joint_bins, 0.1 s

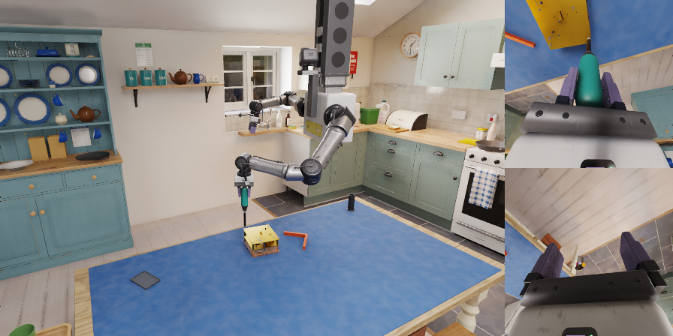R joints 73 102 -78 128 84 -76 37, 330 -499 453, 17 -3 -98, -17 -99 0, 94. L joints 47 32 -47 82 52 -99 107, 580 251 283, 0 0 -100, 95 -30 0, 36. Torso joints 697. Base. Camera 944 1712 912, -25 -92 -31, -96 27 -1

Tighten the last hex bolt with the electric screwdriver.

128 128 128 128 128 128 128 255 128 128 128 127 128 129 128 0 128 128 128 128
